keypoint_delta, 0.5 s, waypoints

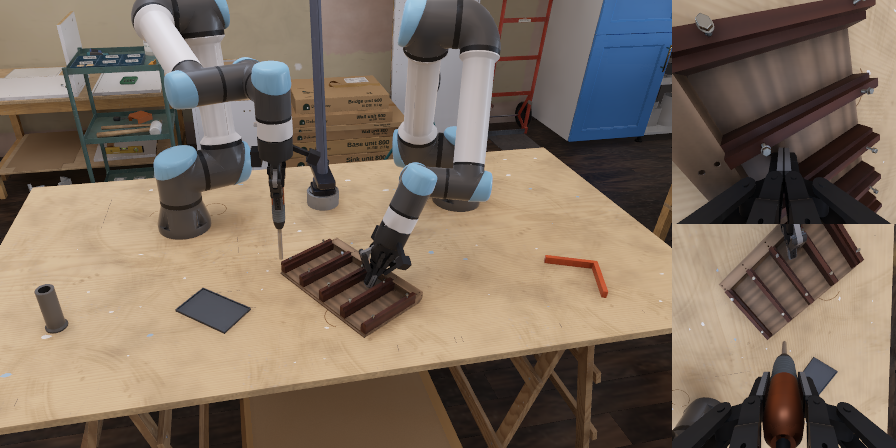R -123 603 1079, 1 100 1, 3 1 -100, 30. L 96 821 1068, -37 92 -15, -86 -40 -33, 0. Camera 1615, 1 53 85, 100 -1 0

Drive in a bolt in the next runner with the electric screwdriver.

R564524503500499492500499512 L501506500500500502500500502
